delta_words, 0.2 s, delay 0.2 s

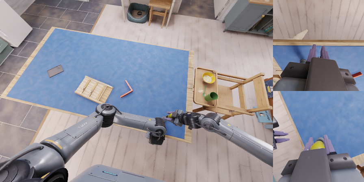R 231 767 102, -44 87 23, 47 0 88, 37. L 111 842 -35, 0 100 0, -92 0 39, 19. Base. Camera 931, 0 93 36, 100 0 0

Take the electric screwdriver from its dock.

R up 15 close 37 B500500500
